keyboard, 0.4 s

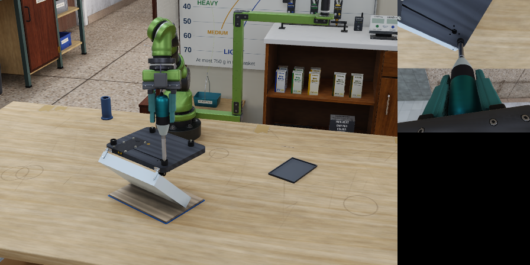R -98 534 1318, 0 95 -30, 100 0 -3, 39. Camera 840, 0 40 92, 100 1 0

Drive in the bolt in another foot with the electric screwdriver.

> x10
